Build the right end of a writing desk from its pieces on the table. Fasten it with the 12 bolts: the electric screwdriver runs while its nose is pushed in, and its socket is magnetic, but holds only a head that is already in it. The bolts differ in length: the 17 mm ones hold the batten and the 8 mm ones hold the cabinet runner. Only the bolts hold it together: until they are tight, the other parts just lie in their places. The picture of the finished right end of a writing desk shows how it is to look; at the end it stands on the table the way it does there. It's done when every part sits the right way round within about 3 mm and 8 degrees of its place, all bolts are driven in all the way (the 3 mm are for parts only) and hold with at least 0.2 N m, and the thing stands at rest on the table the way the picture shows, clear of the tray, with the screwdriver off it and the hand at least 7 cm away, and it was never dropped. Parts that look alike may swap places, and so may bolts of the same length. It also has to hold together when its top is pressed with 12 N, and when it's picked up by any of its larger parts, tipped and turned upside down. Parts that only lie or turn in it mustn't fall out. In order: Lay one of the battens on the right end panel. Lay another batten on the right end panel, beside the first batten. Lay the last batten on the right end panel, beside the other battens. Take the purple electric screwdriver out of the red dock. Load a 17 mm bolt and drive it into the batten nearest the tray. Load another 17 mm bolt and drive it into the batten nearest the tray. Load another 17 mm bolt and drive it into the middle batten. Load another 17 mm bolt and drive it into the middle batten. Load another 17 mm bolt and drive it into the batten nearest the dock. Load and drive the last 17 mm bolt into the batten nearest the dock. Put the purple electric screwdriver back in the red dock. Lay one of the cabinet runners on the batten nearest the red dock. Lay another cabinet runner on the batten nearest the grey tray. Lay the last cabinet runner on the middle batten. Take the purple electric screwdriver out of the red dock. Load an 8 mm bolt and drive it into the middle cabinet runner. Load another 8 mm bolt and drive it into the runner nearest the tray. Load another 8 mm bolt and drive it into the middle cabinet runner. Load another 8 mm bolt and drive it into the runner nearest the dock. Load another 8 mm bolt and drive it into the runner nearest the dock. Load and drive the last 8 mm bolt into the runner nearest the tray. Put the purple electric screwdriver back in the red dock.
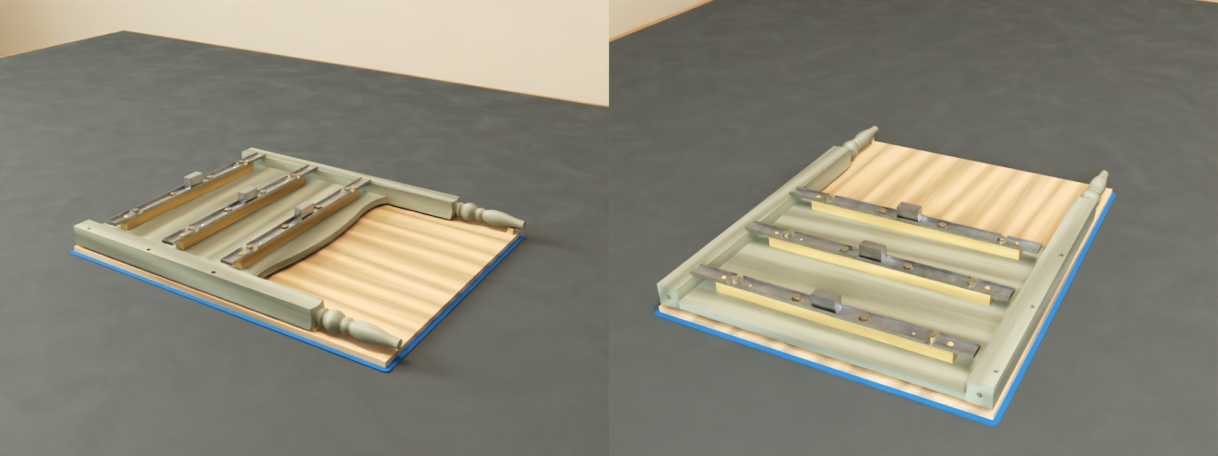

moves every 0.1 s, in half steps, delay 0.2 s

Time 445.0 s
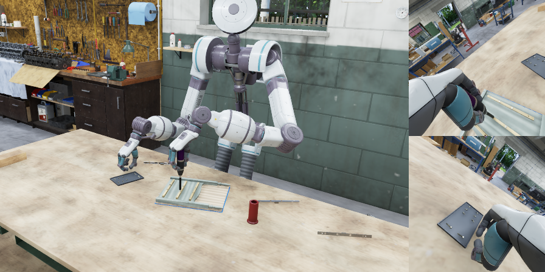C519 R403706701500600500433499426000t524544633i527573635m509554593e473681818 L475669639502600504573496569023t521470652i533427654m510425655e604644667

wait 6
Li498514494
hold
hold
Li497514495
R508502497500502500500e497500501
R517502492500506500500e497500501
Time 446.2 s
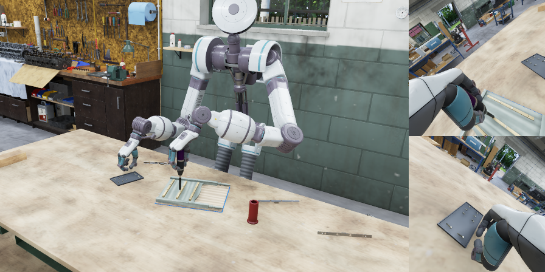C519 R403706701500600500433499426000t524544633i527573635m509554593e473681818 L475669639502600504573496569023t521470652i534428654m510425655e604644667

R526504486500512500500e499500497
R533504480500516500500e512502488 Lt505463487
R532508482500514500500e515502487
R524508487500510500500e507500494
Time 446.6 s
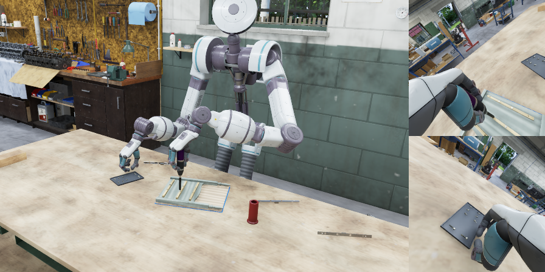C519 R407706699500600500428500430000t524544633i527573635m509554593e474682817 L475669639502600504573496569023t521470652i534427654m510425655e604644667

R511510494502506501500e489498504
R503508499e481496509
R500506500
L500496500
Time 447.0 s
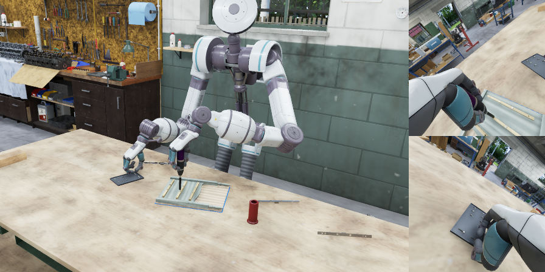C519 R411708697499600500424500435000t524544633i527573635m509554593e473682817 L475669639502600504573496569023t522470652i534427654m510425655e604644667

hold
hold
hold
hold
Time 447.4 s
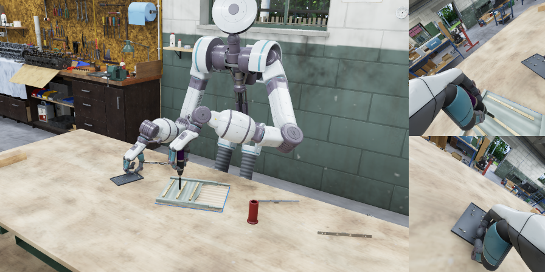C519 R411709696500600501424500435000t524544633i527573635m509554593e472681817 L475669639502600504573496569023t522470652i534427654m510425655e604644667

hold
R500502500
hold
hold
hold
Rt501500501
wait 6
R498500499
R495500496
R494500495t500499501
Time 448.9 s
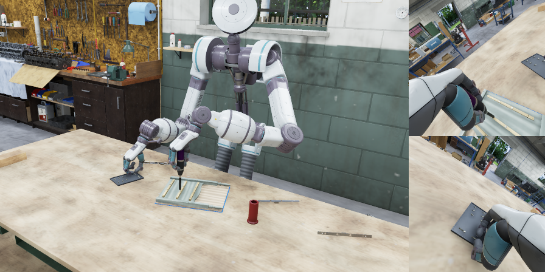C519 R411709697500600500424500435000t524544633i527573635m509554593e472681817 L475669639502600504573496569023t522470652i534427654m510425655e604644667

R494500495
R495502496 Li497514495
R495502496
R495502496
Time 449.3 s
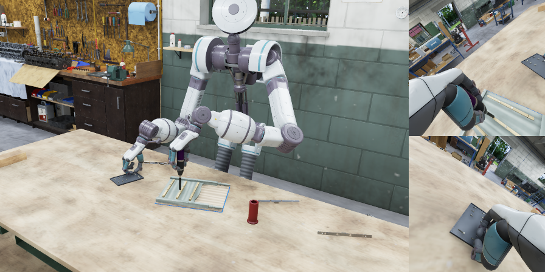C519 R410709696500600501424500435000t524543634i527573635m509554593e472681816 L475669639502600504573496569023t522470652i534427654m510425655e604644667

R494502495
R494502495t500500499
R494502495
R495502496
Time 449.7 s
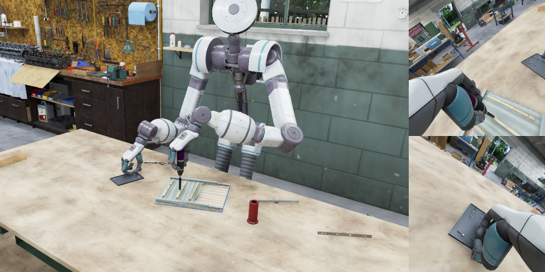C519 R409709695500600501424500435000t524543634i527573635m509554593e471681815 L475669639502600504573496569023t522470652i534427654m510425655e604644667

R495500496
R495500498
R495500498
hold
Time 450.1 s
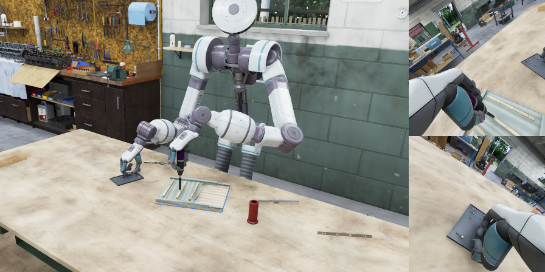C519 R408709693500600500424500435000t524543633i527573635m509554593e470681814 L475669639502600504573496569023t522470652i534427654m510425655e604644667

hold
Lm497521489
hold
Ri500501501
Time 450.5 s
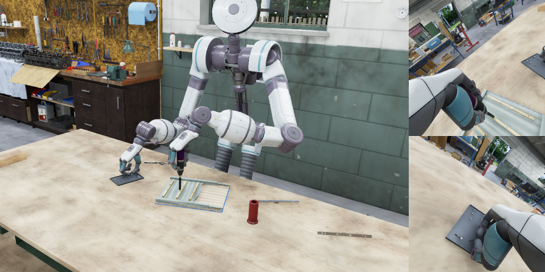C519 R407709693500600500424500435000t524543633i527573635m509554593e470681814 L475669639502600504573496569023t522470652i534427654m510425655e604644667

R500496500 Lm499520490
R500488500 Lt503463487
R498486499
hold
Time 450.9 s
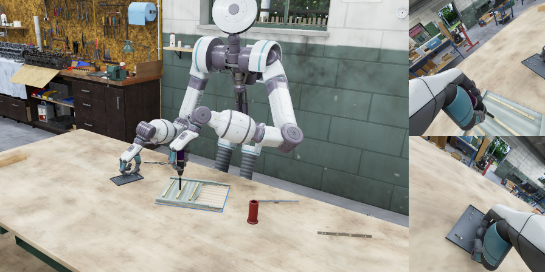C519 R407709693500600500424500435000t524543633i527573636m509554593e470681813 L475669639502600504573496569023t523470652i534427654m509426654e604644667

R500498500i500499499
hold
hold
hold
hold
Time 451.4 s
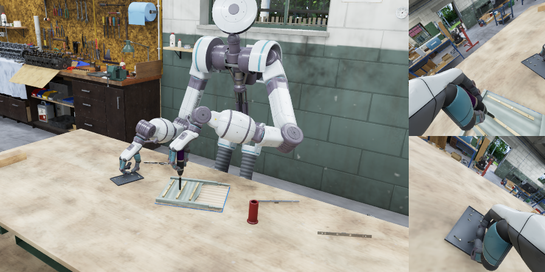C519 R407707693500600500424500435000t524543633i527573635m509554593e469680813 L475669639502600504573496569023t523470652i534427654m510425655e604644667

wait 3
R497498501500496500500 Lt502463487
R496498500498492499500
R490496502498482499500
R486496502500474500500
R481496503500466500500
R479496504499460497500
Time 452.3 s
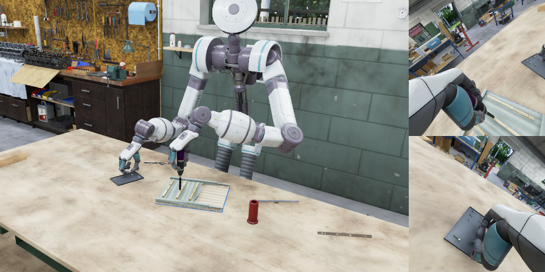C519 R405707693500600500430500428000t524543633i527573635m509554593e464679816 L475669639502600504573496569023t522470652i534427654m510425655e604644667

R478496505499462497500
R479496504498466499500
R486498502498474499500
R490498502499482497500
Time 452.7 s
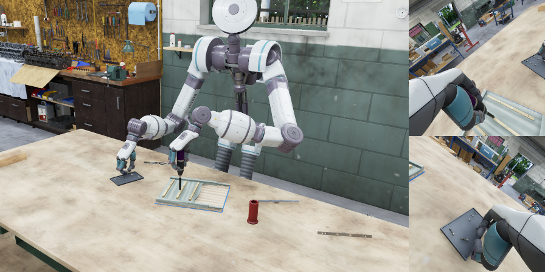C519 R401706694500600500452500412000t524543633i527573635m509554593e452674821 L475669639502600504573496569023t522470652i534427654m510425655e604644667

hold
hold
hold
hold
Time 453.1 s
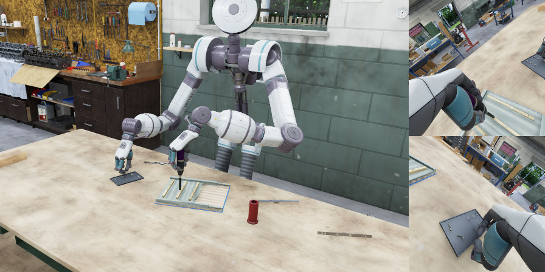C519 R399706694500600500462500408000t524543633i527573635m509554593e449672822 L475669639502600504573496569023t522470652i534427654m510425655e604644667

hold
hold
hold
hold
hold
Li497513494
hold
Li497513495
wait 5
Lt502463487
hold
hold
hold
hold
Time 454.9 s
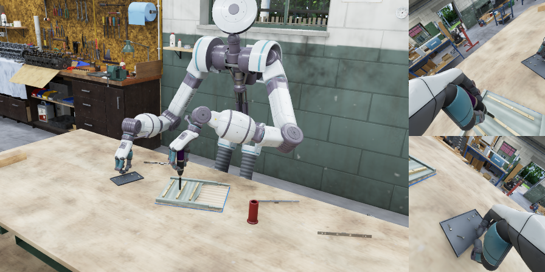C519 R399706694501600500461500408000t524543633i527573635m509554593e449672822 L475669639502600504573496569023t522470652i534427654m510425655e604644667

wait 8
Li498513495
hold
hold
hold
hold
Lm498521489
R507500499500496500500
R517502497500490500500
R528504495500484500500 Lt502463487
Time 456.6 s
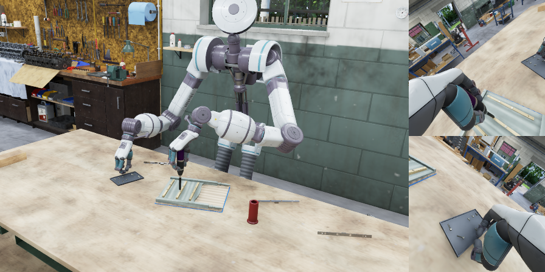C519 R399706694501600500461500408000t524543633i527573635m509554593e449672822 L475669639502600504573496569023t522470652i534427654m510425655e604644667

R536504494500480500500
R537504495500480500500
R536506494500480500500
R524508495500486500500 Li497512496
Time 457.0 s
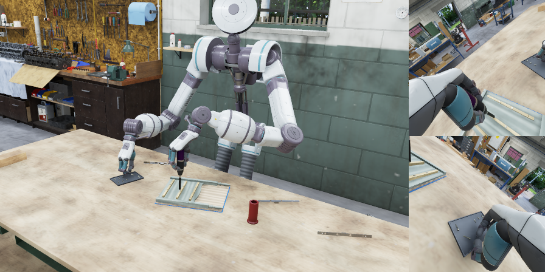C519 R405707693500600500471500404000t524543633i527573635m509554593e448671823 L475669639502600504573496569023t521470652i534427654m511425655e604644667

R512510499
R504510500
R500508500
R500504500 Lt503463487
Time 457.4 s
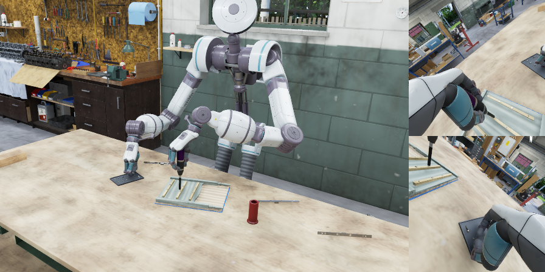C519 R410709692500600500481500402000t524543633i527573635m509554593e447671824 L475669639502600504573496569023t521470652i534427654m511425655e604644667

R500500500500498500500
hold
hold
hold
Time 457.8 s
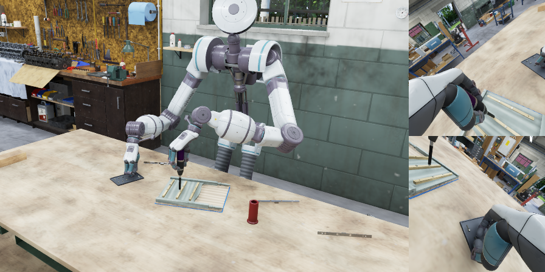C519 R410709692500600500482500402000t524543633i527573635m509554593e447671824 L475669639502600504573496569023t521470652i534427654m511425655e604644667

hold
R500502500
Rt500502500i500498500 Lt504463487
Rt500505500i500496500
hold
Rt500504500i501496500
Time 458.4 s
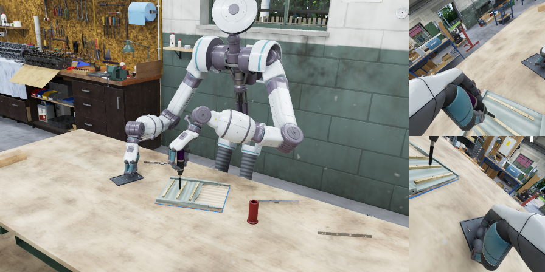C519 R410709692500600500482500402000t524544633i527572635m509554593e447671824 L475669639502600504573496569023t521470652i534427654m511425655e604644667

Rt500503500i501496500
R500502500t500503500
Rt500500499i500499500
Rt500502499i500498499m500500497
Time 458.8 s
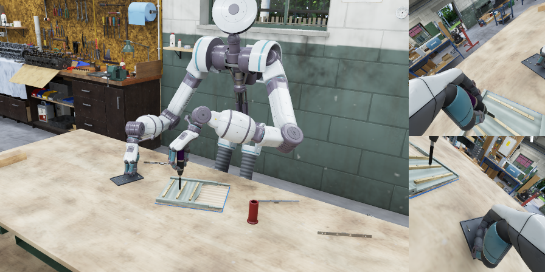C519 R410710692500600500482500402000t524549633i528567635m509554593e447671824 L475669639502600504573496569023t522470652i534427654m511425655e604644667

Rm500499496
hold
R499502502m500500496
Rm500500496e488492508
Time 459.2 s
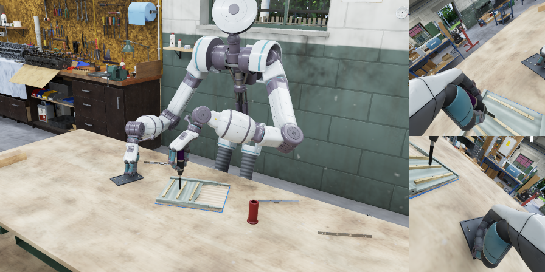C519 R410710692500600500482500402000t524549633i528566635m509554589e447671824 L475669639502600504573496569023t522470652i534427654m511425655e604644667

Ri500499500m500500498
Rt500501500i500501500m500499502 Lt504463487
Rt500498500i500502500m500500503
Rt500497500i500503500m500500503
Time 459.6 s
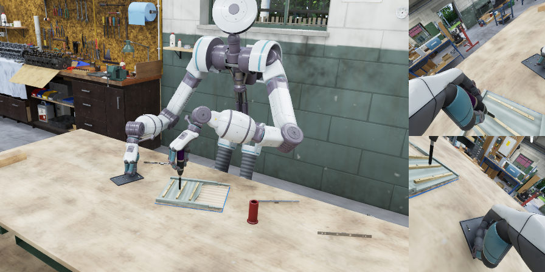C519 R410710692500600500482500402000t524549633i528566635m509554586e446670825 L475669639502600504573496569023t522470652i534427654m511425655e604644667

Rt500497500i499503501m500501502
R501500498t500497500i499503501
Rt500496500i499505501m500500501
Rt500498500i499505501 Lm496522488
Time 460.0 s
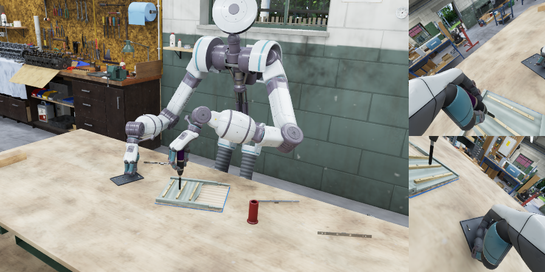C519 R410710692500600500482500402000t524546633i527569634m509554590e446670825 L475669639502600504573496569023t522470652i534427654m511425655e604644667

Ri499505501
hold
Lm502519490
R504500500i500502501 Li498513495m504518491
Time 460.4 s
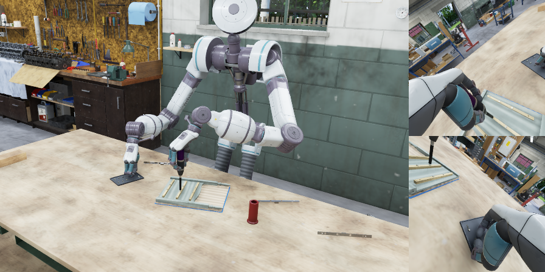C519 R410710692500600500482500402000t524544633i527573635m509554590e446670825 L475669639502600504573496569022t522470652i533427654m504427654e604644667

R507500499
Ri500501501 Lm501519490
R502502501t500502500i500500501m500501502 Lt502463487
Rt500505500i500496500 Lm498521489
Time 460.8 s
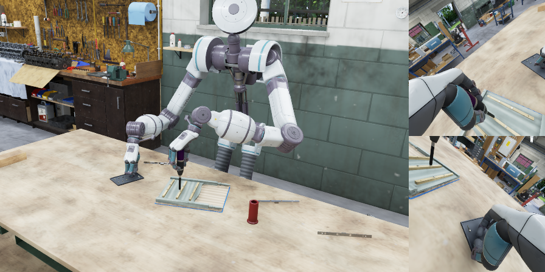C519 R411709692500600500482500402000t524544633i527574635m509554590e446670825 L475669639502600504573496569023t523470652i535427654m509426655e604644667

hold
Ri500495500
R500502500t500503501i500496501 Lt501463487m499520489
Rt500503500i500496501
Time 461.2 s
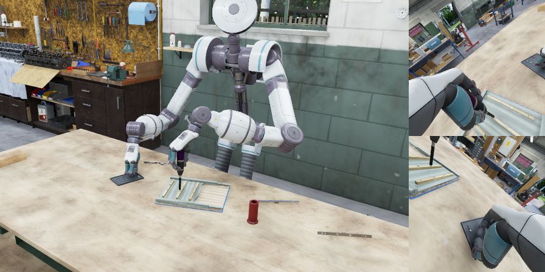C519 R411710692500600500482500402000t524549633i527570635m509555592e446670825 L475669639502600504573496569023t523470652i535427654m508426654e604644667

Rt500499500i500500501
Rt500502498i500498499m500500498
Rt501503498i501497499m500499496 Lm498521489
hold
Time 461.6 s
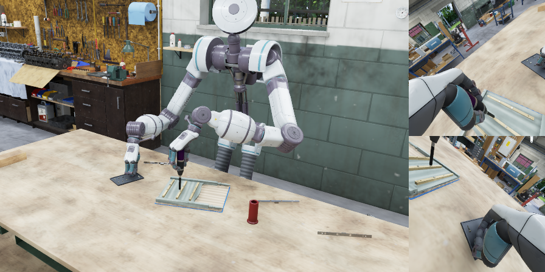C519 R411709692500600500482500402000t524549633i527568635m509555592e446670825 L475669639502600504573496569023t522470652i535427654m509425654e604644667

Rm500500496
Rm500500496 Lt502464487
Rm500500496
Rm500500497e459474519
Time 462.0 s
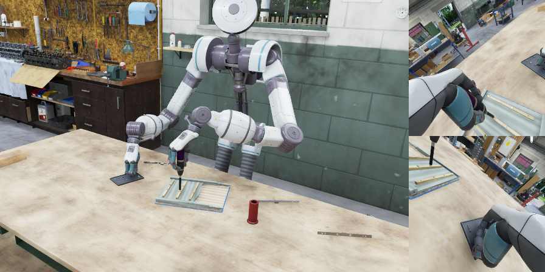C519 R411710692500600500482500402000t524550633i528566635m509554587e446670825 L475669639502600504573496569023t522470652i534427654m508426654e604644667

Rm500501498
hold
R502500501 L500494500
R503494499 L499488502
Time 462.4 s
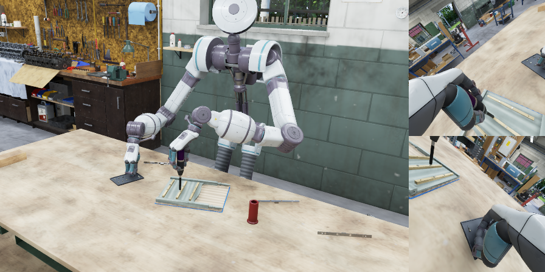C519 R411710692500600500482500402000t524551633i528566635m509555584e441667827 L475669639502600504573496569023t522470652i534427654m508426654e604644667

R505484498499498502500 L489478504501500498500
R510474493498496505500 L477470507503500497500
R518474489494490513500 L455466512508500493500
R528480482493482521500 L434470520511500490500
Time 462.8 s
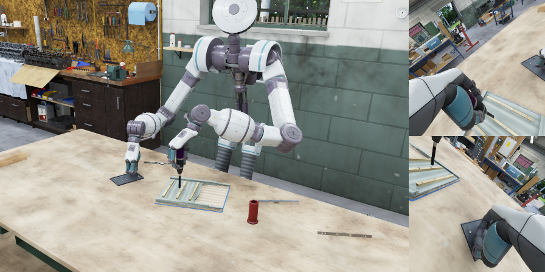C519 R412707691499600500483499402000t524551633i528566635m509555583e440667827 L474667640502600505573495569023t522470652i534427654m508426654e603643667

R537488477489476528500 L411476528516500485500
R540496474487470534500 L398484531517500481500
R543502473485468537500 L395488534519500482500t501464487
R543504473483468538500 L397492533519500482500e367466508
